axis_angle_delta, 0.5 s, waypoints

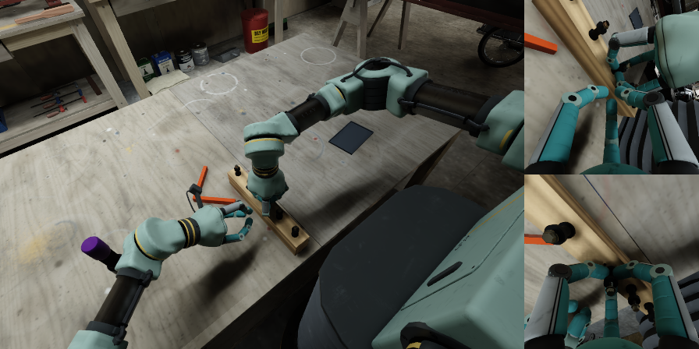R 452 30 63, 0 0 -100, -95 -32 0, 7, tips 0 -13 132, 10 5 132, -10 5 132. L 443 106 93, 0 -85 -53, 1 -53 85, 12, tips 0 14 146, 12 -7 146, -12 -7 146. Base. Camera 151 245 661, 51 -35 -78, -61 -79 -5

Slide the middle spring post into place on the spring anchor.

right position: 1.3 0.1 0.0; rotation: 0.11 -0.86 0.49 0.1; gripper: 0.0; thumb: 0.0 0.3 -0.2; index: -0.3 -0.2 -0.2; middle: 0.3 -0.3 -0.2
left position: 0.0 -0.1 0.0; rotation: 0.92 -0.38 0.08 0.2; gripper: 1.2; thumb: 0.0 0.1 0.0; index: -0.1 0.0 0.0; middle: 0.1 0.0 0.0
base: 0.0 -0.1 0.0
